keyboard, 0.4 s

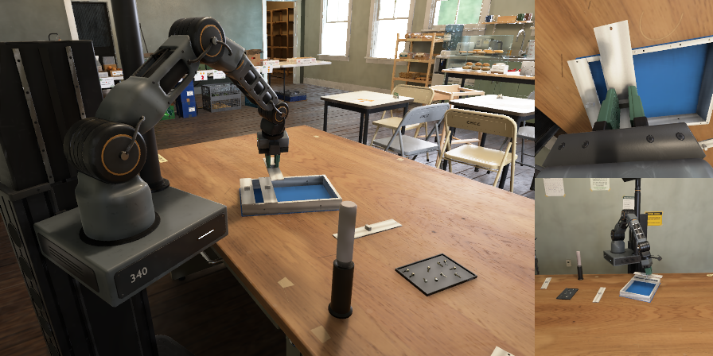R 9 393 1099, -2 97 25, 99 -1 13, 17. Base. Camera 514, -1 38 93, 100 2 0

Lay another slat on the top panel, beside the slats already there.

> d33 r1 s27 e4 x17 B 38 2 5.3
